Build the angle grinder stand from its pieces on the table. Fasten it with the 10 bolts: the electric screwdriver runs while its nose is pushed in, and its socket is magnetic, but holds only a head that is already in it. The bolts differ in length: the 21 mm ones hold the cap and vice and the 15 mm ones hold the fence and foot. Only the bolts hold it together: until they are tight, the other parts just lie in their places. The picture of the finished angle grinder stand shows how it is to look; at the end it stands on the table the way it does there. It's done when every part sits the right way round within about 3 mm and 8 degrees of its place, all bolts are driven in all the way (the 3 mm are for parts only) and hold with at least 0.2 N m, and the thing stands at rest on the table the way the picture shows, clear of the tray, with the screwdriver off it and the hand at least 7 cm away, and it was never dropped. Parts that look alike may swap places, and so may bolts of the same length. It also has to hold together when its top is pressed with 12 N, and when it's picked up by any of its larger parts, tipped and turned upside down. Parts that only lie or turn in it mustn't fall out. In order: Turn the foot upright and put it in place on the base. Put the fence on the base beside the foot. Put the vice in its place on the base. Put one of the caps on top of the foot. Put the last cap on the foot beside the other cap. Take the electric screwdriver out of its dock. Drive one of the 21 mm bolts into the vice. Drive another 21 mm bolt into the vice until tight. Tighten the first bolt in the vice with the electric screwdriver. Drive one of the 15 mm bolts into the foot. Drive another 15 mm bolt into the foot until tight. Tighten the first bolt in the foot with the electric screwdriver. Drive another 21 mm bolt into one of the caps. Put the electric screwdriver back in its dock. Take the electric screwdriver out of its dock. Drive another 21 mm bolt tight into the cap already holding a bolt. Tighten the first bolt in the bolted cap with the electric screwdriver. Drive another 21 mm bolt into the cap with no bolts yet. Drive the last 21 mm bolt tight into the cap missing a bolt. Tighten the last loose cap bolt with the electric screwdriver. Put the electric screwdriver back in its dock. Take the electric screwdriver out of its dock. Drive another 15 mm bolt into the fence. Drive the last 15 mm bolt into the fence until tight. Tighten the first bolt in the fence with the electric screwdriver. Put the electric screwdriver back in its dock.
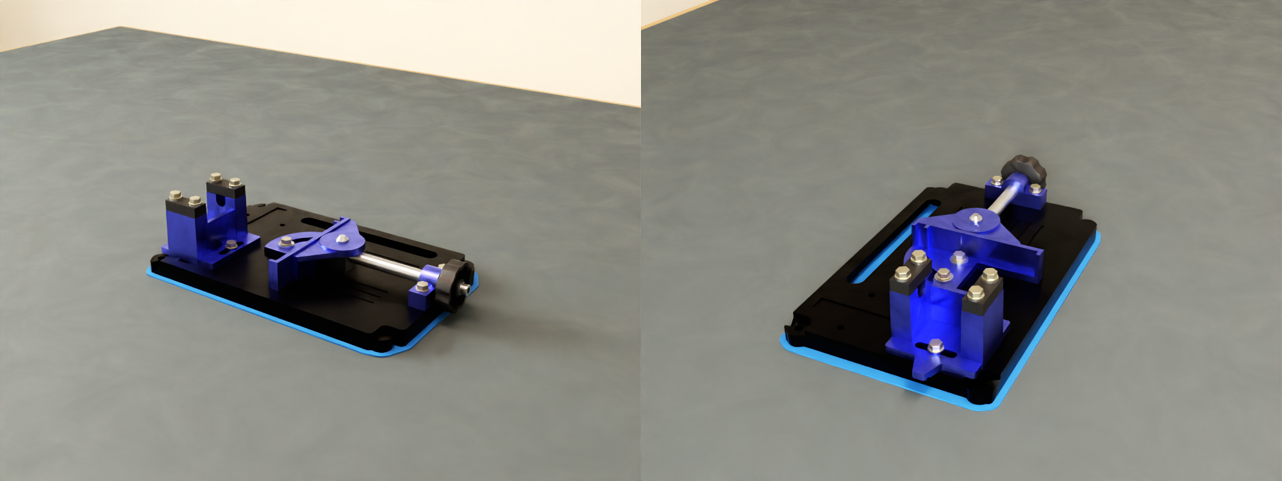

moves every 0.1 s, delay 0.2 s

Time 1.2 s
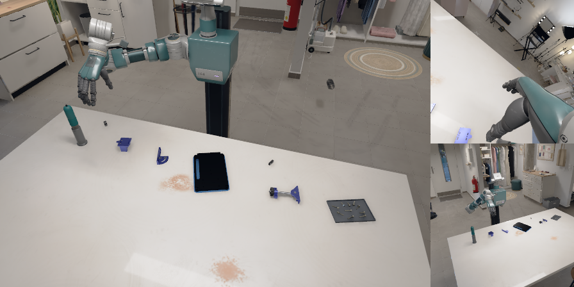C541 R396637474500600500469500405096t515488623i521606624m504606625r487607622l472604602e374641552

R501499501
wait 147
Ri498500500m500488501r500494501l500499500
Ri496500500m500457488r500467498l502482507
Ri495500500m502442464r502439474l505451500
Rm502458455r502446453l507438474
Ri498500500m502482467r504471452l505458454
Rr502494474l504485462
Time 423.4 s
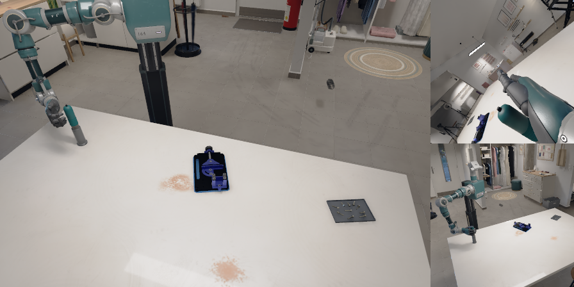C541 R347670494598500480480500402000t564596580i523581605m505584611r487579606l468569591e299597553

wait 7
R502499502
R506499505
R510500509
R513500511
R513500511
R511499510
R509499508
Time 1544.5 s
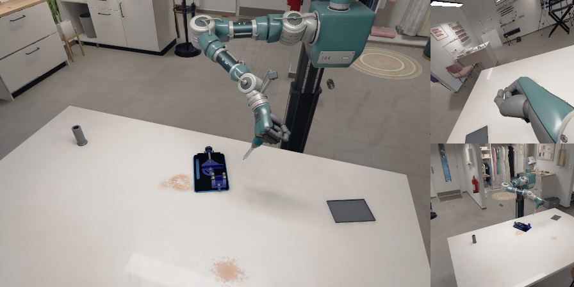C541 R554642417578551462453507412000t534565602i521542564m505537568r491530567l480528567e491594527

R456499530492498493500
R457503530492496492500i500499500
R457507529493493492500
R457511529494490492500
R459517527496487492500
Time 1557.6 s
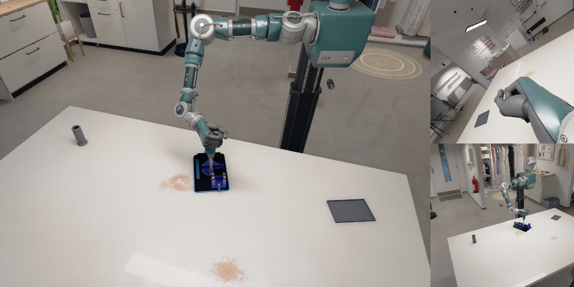C541 R515664443597518481480504402000t534566602i521542564m506537567r491530567l480528567e491597527

R500499498
R502499498t500501499
R504499499
R504499501
R504499503
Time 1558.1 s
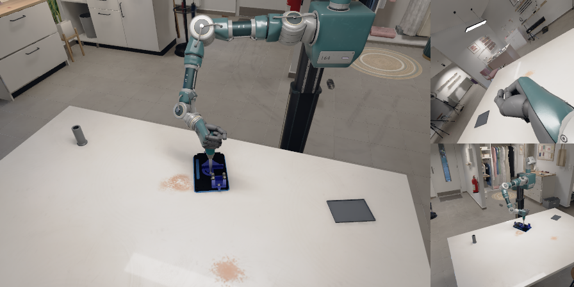C541 R515665442597517481480504402000t534566602i521542564m506537568r491530567l480528567e491597526

R502499504
R500500504
R499500502r497513483
R500500500
R501499499
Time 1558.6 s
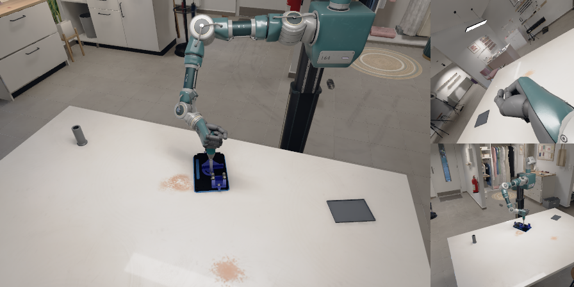C541 R515665443597517481480504402000t534566601i521542564m506537568r491530567l480528567e491597527

Rr498513483
hold
hold
hold
hold
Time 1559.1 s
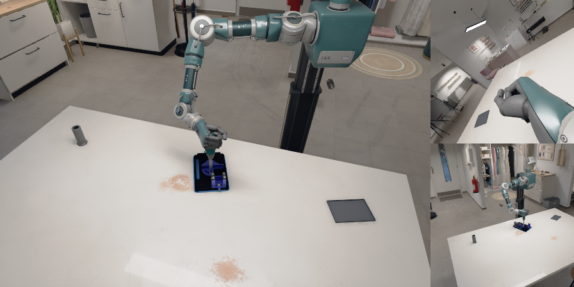C541 R515665442597517481480504402000t534566601i521542564m505537568r491530567l480528567e491597526

Rt499500500
hold
R501499501
R501500501500500502500
hold
R501500501r499513483
R501500501
R501501501
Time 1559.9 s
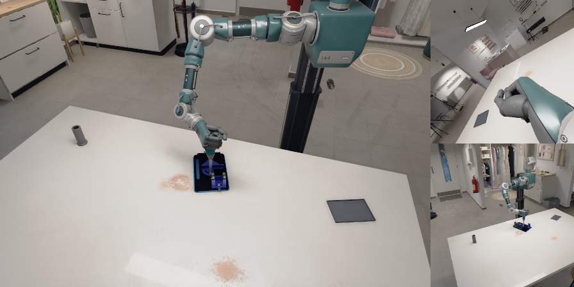C541 R515665442596518481480504402000t534565602i521542564m505537568r491530567l480528567e491597526

Rt500501500
R501500501r498513483
R501500501l499511481
R502501501
R501498501
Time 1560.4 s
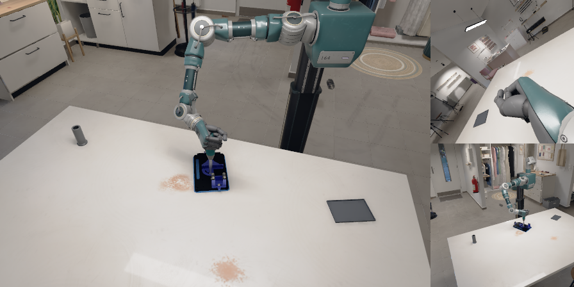C541 R515666442596518481480504402000t534565602i521542564m506537568r491530567l480528567e491598526

R501498501
hold
Rt500501499l498511481
Rm499505488
hold
